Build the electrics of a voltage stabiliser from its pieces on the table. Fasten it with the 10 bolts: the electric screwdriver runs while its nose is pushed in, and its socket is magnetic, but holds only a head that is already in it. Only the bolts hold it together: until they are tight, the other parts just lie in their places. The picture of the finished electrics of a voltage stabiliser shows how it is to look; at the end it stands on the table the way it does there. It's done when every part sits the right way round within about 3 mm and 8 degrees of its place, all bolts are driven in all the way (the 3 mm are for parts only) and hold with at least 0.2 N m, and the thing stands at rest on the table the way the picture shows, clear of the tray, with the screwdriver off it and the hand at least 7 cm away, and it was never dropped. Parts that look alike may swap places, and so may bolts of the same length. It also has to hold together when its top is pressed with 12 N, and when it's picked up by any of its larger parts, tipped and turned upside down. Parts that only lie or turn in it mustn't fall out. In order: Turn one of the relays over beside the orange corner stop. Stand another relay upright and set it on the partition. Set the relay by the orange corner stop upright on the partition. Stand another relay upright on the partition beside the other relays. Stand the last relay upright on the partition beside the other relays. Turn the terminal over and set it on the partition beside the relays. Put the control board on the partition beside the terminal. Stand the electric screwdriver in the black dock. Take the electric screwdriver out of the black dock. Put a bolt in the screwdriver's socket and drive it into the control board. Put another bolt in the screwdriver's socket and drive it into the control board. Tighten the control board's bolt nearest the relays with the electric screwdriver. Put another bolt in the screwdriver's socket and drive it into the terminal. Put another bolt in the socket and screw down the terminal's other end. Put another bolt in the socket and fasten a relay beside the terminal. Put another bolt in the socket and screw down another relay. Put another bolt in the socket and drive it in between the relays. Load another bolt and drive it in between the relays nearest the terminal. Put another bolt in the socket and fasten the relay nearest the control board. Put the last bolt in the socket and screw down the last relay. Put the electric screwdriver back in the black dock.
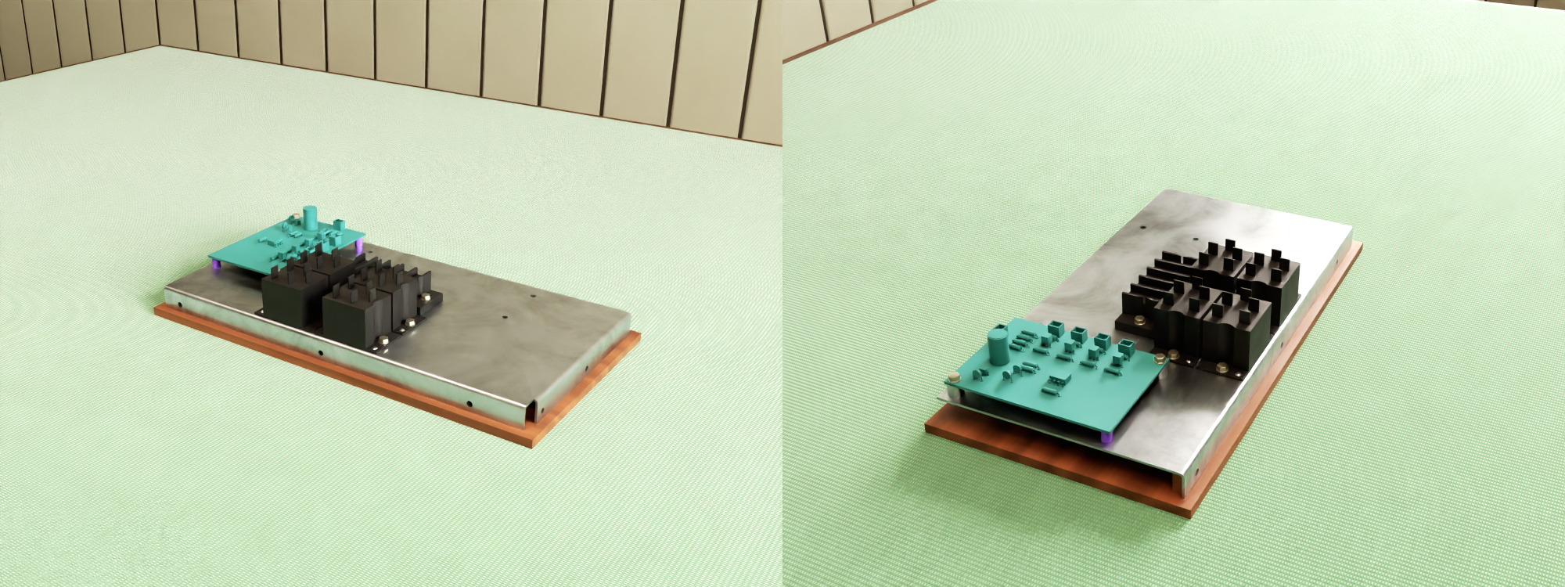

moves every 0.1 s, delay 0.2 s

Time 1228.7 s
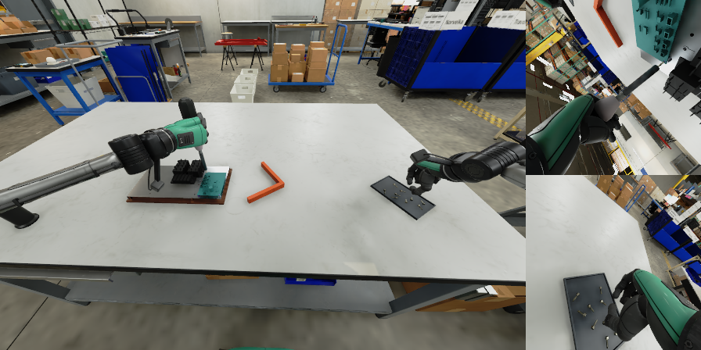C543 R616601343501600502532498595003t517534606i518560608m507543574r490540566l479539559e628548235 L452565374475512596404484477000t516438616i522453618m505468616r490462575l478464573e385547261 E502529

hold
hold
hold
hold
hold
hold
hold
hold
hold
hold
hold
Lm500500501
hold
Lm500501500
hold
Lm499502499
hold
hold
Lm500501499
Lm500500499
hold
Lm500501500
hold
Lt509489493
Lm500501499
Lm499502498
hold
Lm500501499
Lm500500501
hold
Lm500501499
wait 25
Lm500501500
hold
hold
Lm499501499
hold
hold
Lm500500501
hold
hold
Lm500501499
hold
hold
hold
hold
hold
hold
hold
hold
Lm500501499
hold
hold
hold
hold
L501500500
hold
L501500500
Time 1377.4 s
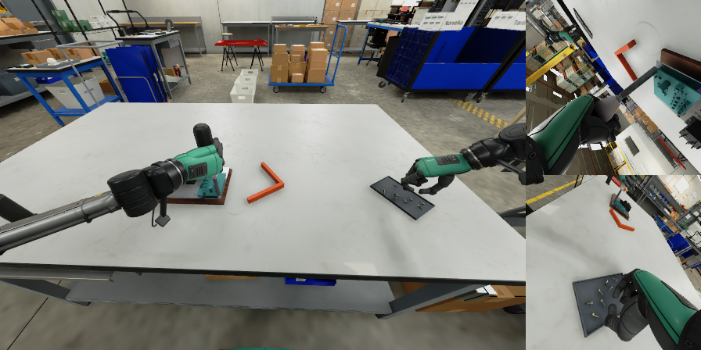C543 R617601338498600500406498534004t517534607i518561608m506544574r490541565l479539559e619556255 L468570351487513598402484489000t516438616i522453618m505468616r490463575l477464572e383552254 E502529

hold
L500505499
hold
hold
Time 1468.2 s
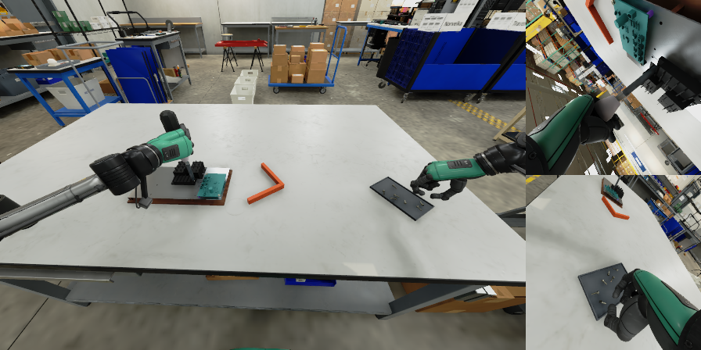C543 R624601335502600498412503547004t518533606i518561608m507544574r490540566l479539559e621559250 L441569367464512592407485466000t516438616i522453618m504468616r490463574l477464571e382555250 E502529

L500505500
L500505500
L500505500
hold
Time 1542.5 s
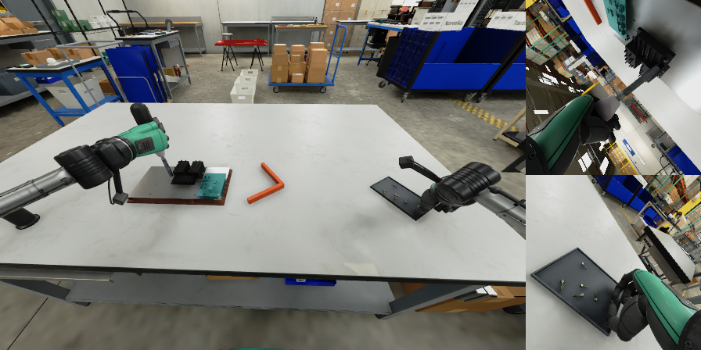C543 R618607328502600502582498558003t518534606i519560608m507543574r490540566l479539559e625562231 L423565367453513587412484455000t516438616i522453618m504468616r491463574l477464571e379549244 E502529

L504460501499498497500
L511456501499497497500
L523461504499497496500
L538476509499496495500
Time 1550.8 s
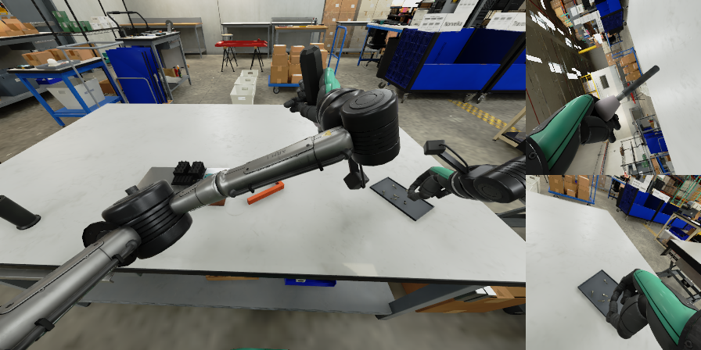C543 R603593332477595522565498576000t517539606i519552608m506543570r490541562l479540557e625562223 L520538348434530569432515429000t516438616i522453618m504468616r491463574l477464571e459559292 E502529

R481494504508489513500e495511492
R481495505508488513500
R481495506507488513500
R482494506507489514500
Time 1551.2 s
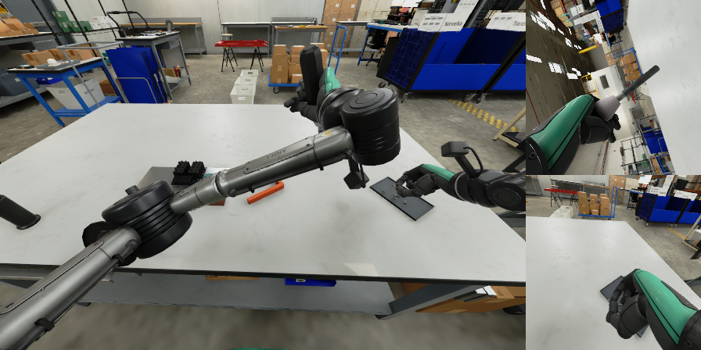C543 R595590334459587527554499584000t517539606i519552608m506543570r490541562l479540557e623568218 L520537347434530569432515429000t516438616i522453618m504468616r491463574l477464571e459559293 E502529

R482495505506489514500
R482496505506489514500
R483495506505488514500
R482496506504488515500
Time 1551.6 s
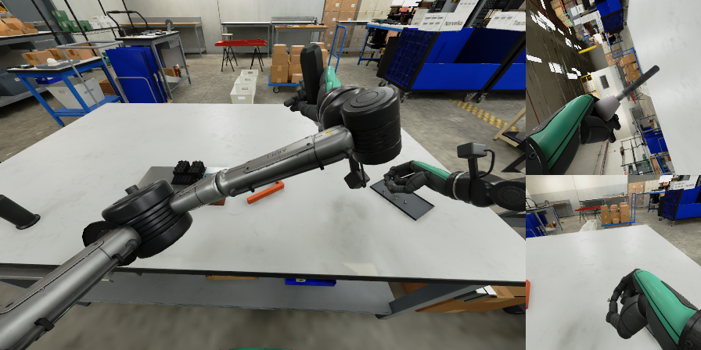C543 R585587336436573526537499593000t517539606i519552608m506543570r490541562l479540557e621571218 L520537347435530569432516429000t516438616i522453618m504468616r491463574l477464571e459559293 E502529

R482495506504489515500
R481496505503489515500
R481496505502489515500
R480497506502489515500
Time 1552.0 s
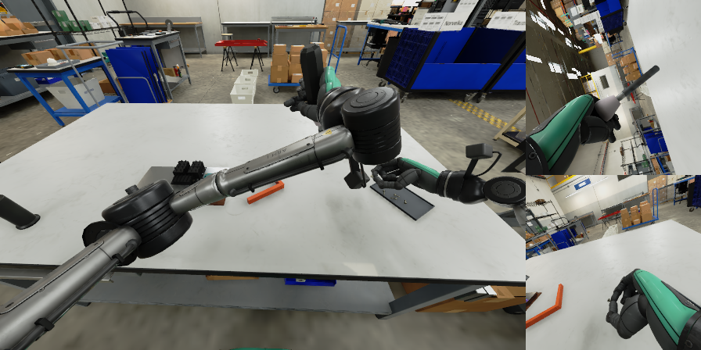C543 R577585339419556518521500598000t517539606i519552608m506543570r490541562l479540557e617577223 L520537347434530569432515429000t516438616i522453618m504468616r491463574l477464571e459559292 E502529

R479497507502489515500
R479496507501488515500
R478495507500488515500
R477495507499489515500
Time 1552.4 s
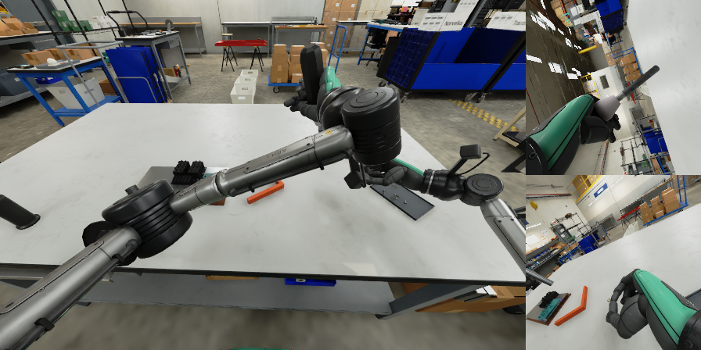C543 R568583341407536504504500600000t517539606i519552608m506543570r490541562l479540557e610584231 L520537347434530569432515429000t516438616i522453618m504468616r491463574l477464571e459559292 E502529

R476495506498489515500
R475495506498489515500
R474494506498489514500
R474493504497489513500
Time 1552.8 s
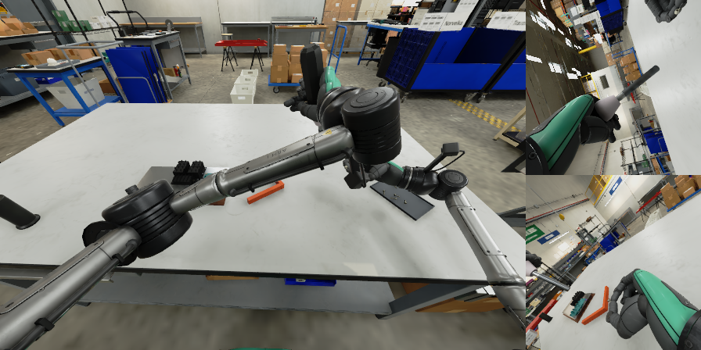C543 R558580343402515487487500599000t517539606i519552608m506543570r490541562l479540557e603588241 L520537347434530569432515429000t516438616i522453618m504468616r491463574l477464571e459559292 E502529

R474493501497490512500 L500500499
R478494498498493509500 L503505500e498496501
R483494495498496505500 L505512502e496494502
R491496496499499502500 L507515503
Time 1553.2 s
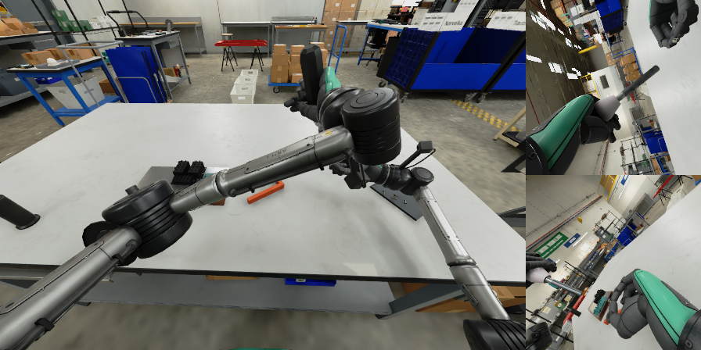C543 R548577344404496472472500596000t517539606i519552608m506543570r490541562l479540557e594590251 L521538347435530569432516429000t516438616i522453618m504468616r491463574l477464571e459559292 E502529

R497499498 L507516502500500499500
L505510501
R500499499
hold
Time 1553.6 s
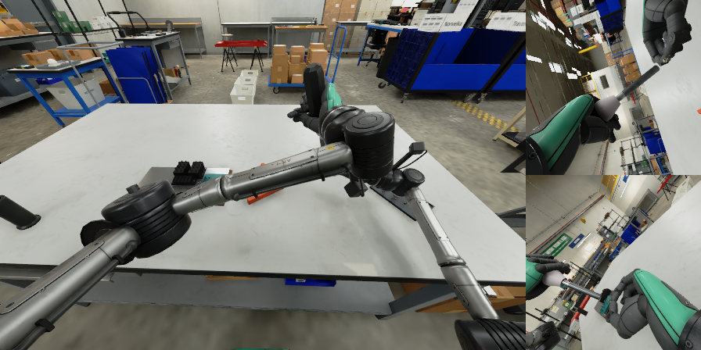C543 R544576343405492471470500596000t517539606i519552608m506543570r490541562l479540557e592591251 L523545349434530569432516429000t516438616i522453618m504468616r491463574l477464571e459559293 E502529

hold
hold
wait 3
Rt501503499i501497498
Rt501508496i501492495m500500499r500500499l500500499
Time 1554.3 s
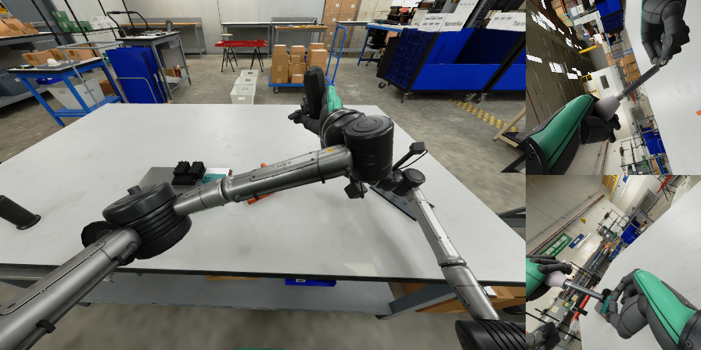C543 R544576343405492471471500596000t517539606i519552608m506543570r490541562l479540557e592591251 L523545349435530569432516429000t516438616i522453618m504468616r491463574l477464571e459560292 E502529

Rt502512493i503488492m500500497r500500497l500500498
Rt502513492i503487491
Rm500500497r500500497l500501498
Rm500500497r500501497l500501498
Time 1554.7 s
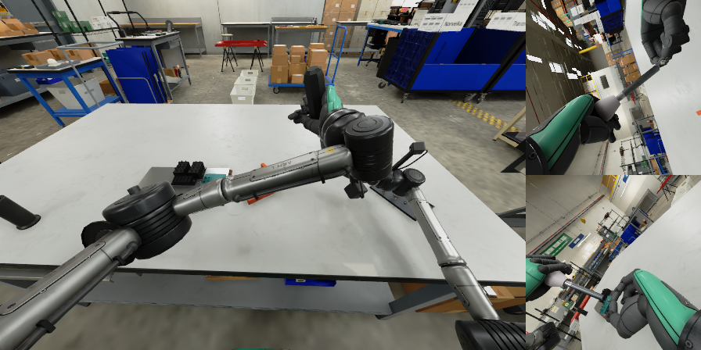C543 R544576343405492471471500596000t518540606i519552608m506543568r490541561l479540555e592591251 L523545349435530569432516429000t516438616i522453618m504468616r491463574l477464571e459560292 E502529

Rm500500497l500501498
Rl500501498
Rm500501498r499501498l500501498
hold
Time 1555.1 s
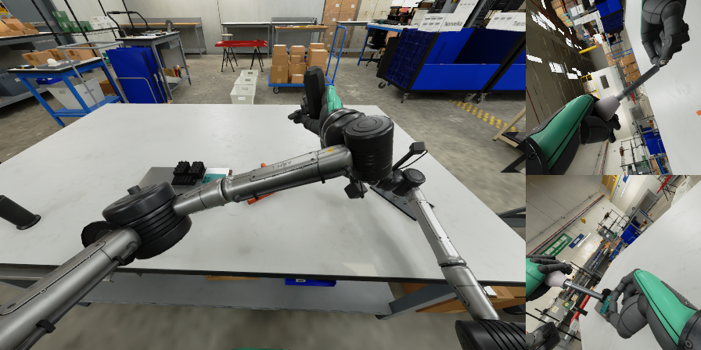C543 R544576343405492471471500596000t518540606i519552608m506543565r490542558l478541553e592591251 L523545349435530569432516429000t516438616i522453618m504468616r491463574l477464571e459560292 E502529

Rm500501499
Rm500501499
Rr500501500
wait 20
L501499499
Ri503487490 L502501500
L502504500
L502504500e499497501
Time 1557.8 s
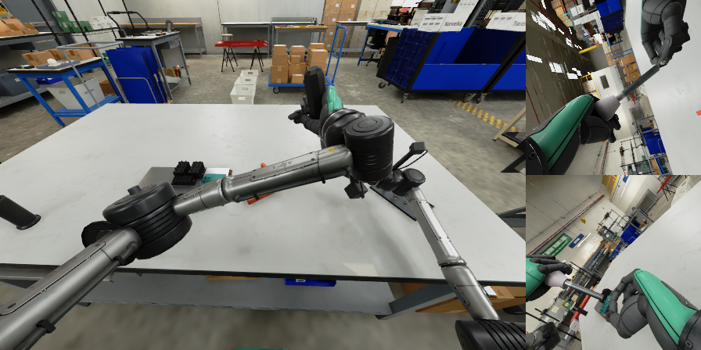C543 R544576343405492471471500596000t518540606i519552608m506545562r490543556l478542551e592591251 L524545349435530569432516429000t516438616i522453618m504468616r491463574l477464571e459560292 E502529

L501502500
L501500500e498492503
hold
L500499500e499494503
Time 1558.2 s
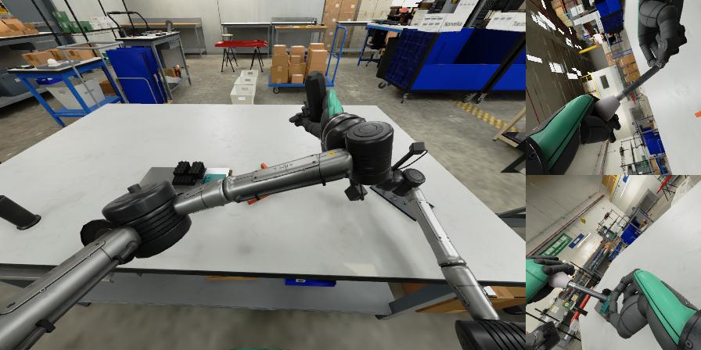C543 R544576343405492471471500596000t518540606i519552608m506545562r490543556l478542551e592591251 L524547349435530569432516429000t516438616i522453618m504468616r491463574l477464571e459559293 E502529

L501500500
hold
L501499500
L502498500499500501500
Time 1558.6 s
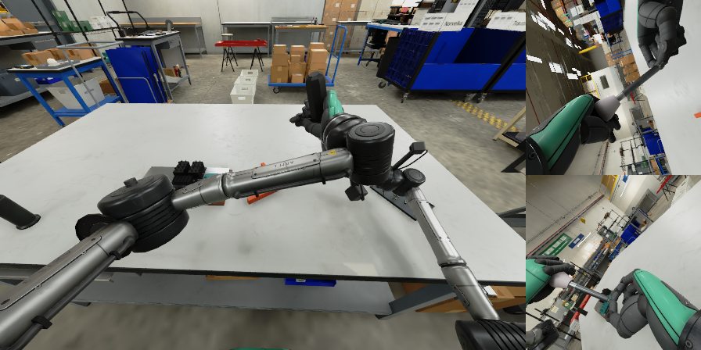C543 R544576343405492471471500596000t518540606i519552608m506545562r490543556l478542551e592591251 L525547349435530569432516429000t516438616i522453618m504468616r491463574l477464571e458557294 E502529

L504497500499500503500t509489494e505492501
Rt502513493 L505496501499499505500
L505497501498499505500e506489502
L505498501498500505500t509489493
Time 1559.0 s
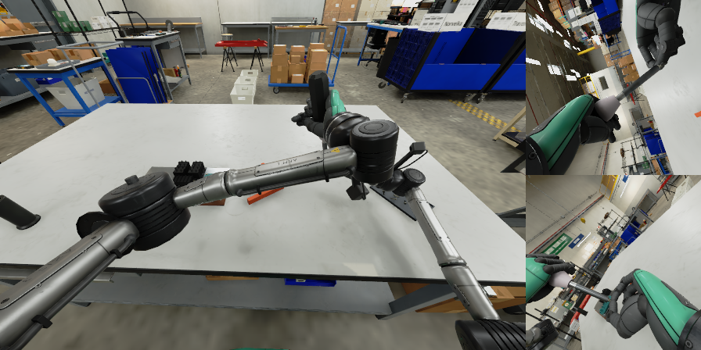C543 R545576343405492471471500596000t518540606i519552608m506545562r490543556l478542551e592591251 L526547350434529569431514429000t516438616i522453618m504468616r491463574l477464571e459556294 E502529

L505497501499500504500
L504496501499500504500e505490502
L505496501498500505500
L505497501498500505500e506489501
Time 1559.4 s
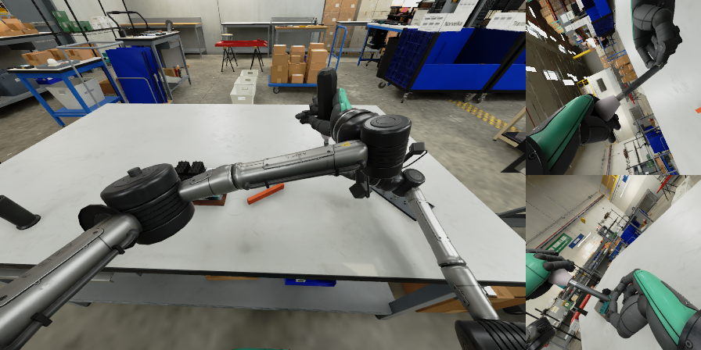C543 R545576343405492471471500596000t518540606i519552608m506545562r490543556l478542551e592591251 L528546350432526568431506428000t516438616i522453618m504468616r491463574l477464571e462552294 E502529

L505497501498499505500
L505497501499500505500e507490500
L505497501499500505500
L505497501498500505500e506490500
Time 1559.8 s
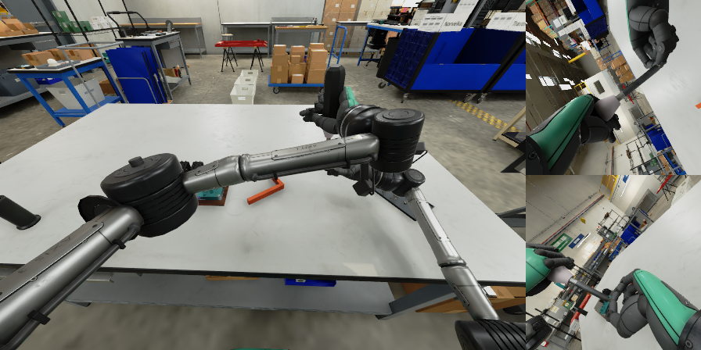C543 R545576343405492471471500596000t518540606i519552608m506545562r490543556l478542551e592591251 L530545351429522567431499428000t516438616i522453618m504468616r491463574l477464571e464548295 E502529

L504498501499500504500
Le501492501
L500499500500500500500
hold
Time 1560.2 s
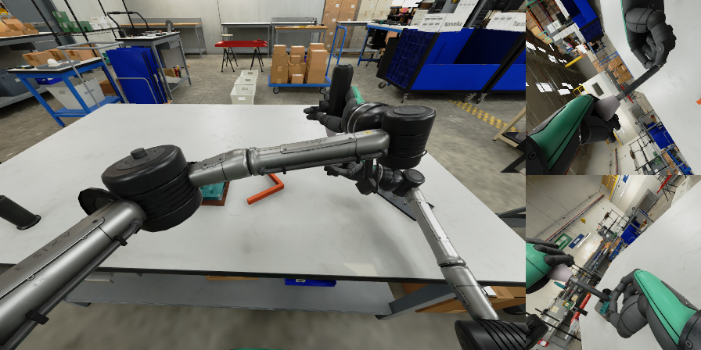C543 R544576343405492471471500596000t518540606i519552608m506545562r490543556l478542551e592591251 L532544352428519567431493428000t516438616i522453618m504468616r491463574l477464571e467544295 E502529

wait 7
Rt501512493
hold
hold
hold
L500498500
L500498500501501500500
L502498502501507500500
L503499503502514500500
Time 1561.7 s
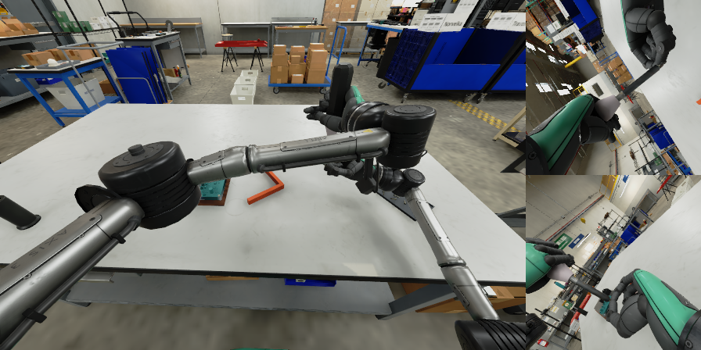C543 R545576343405492471471500596000t518540606i519552608m506545562r490543556l478542551e592591251 L532544352429519567431493428000t516438616i522453618m504468616r491463574l477464571e467543295 E502529

L503498504502517500500
L503498504502517500500
L504498504502517500500
L505498504502517500500
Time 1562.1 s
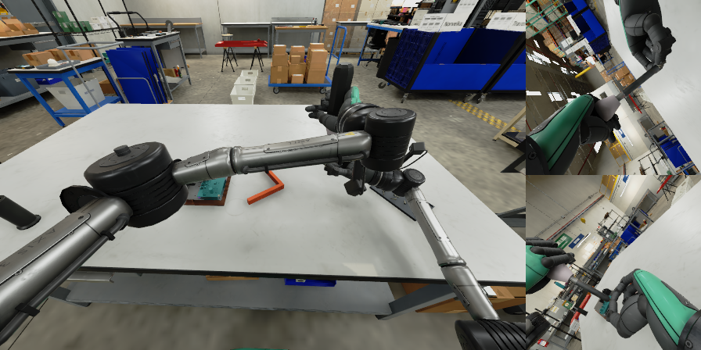C543 R545576343405492471471500596000t518540606i519552608m506545562r490543556l478542551e592591251 L534544354441517579420494441000t516438616i522453618m504468616r491463574l477464571e460544296 E502529

L505498503502517500500
L505498503502517500500
L505498503502517500500
L505498502502517500500
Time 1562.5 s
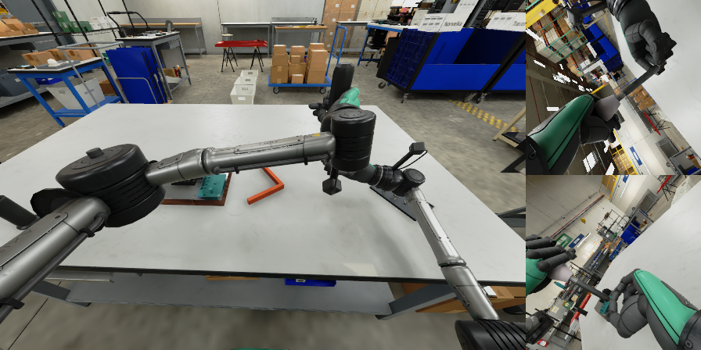C543 R545576343405492471471500596000t518540606i519552608m506545562r490543556l478542551e592591251 L536543356461514591408494462000t516438616i522453618m504468616r491463574l477464571e450545297 E502529

L505498502502518500500
L506498502502518500500
L506497502501517500500
L506497501501517500500
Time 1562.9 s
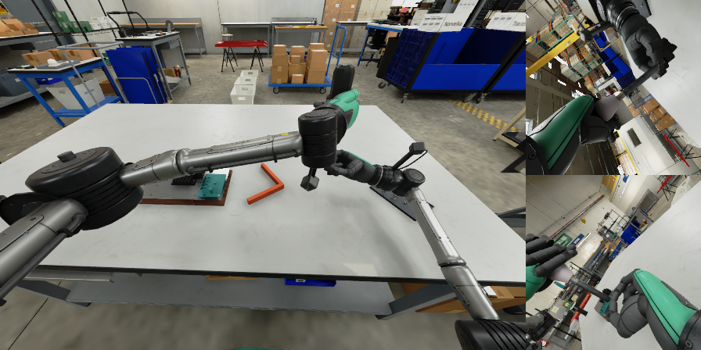C543 R544576343405492471471500596000t518540606i519552608m506545562r490543556l478542551e592591251 L540543357485511598401494486000t516438616i522453618m504468616r491463574l477464571e441546297 E502529

L506497500502518500500
Rt501511493i503488491 L506497500502518500500
Rt501510494i502491495m500500501 L506497500502517499500
Rt501508495i502493496r500500501l501499501 L506498499501517499500
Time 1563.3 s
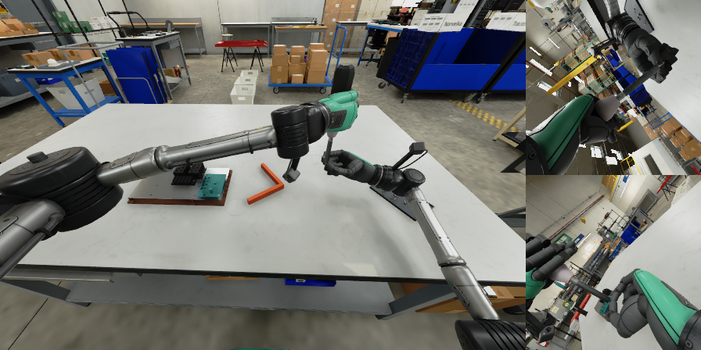C543 R545576343405492471471500596000t518540607i519551607m506545562r490543556l478542551e592591251 L543543357507510599400494507000t516438616i522453618m504468616r491463574l477464571e433545296 E502529

Rt501509495i502492496m500499502r500499501 L506498499501518500500
Rt501510494i502491495 L506497499501516500500
L503497499500509499500
Rt501511493i502490494
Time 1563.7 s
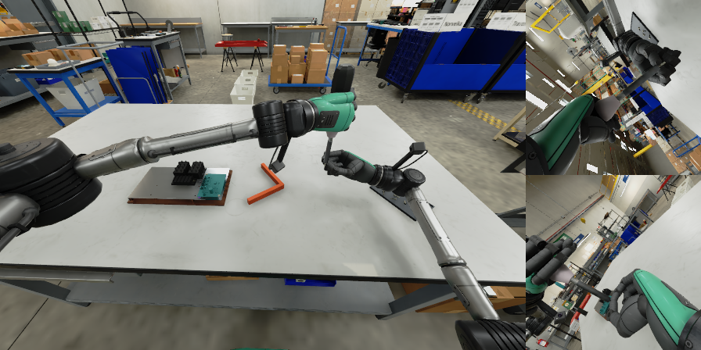C543 R545576343405492471471500596000t518541606i519550607m506545563r490543557l479541552e592591251 L547543356534506594407492535000t516438616i522453618m504468616r491463574l477464571e428540295 E502529

Rt501512493
Rt501509495i502492495
Rt500506497i501495497m500500501r500500501l500500501 Le504525499
Rt500504498i501496498m500500502r500500502l500500502
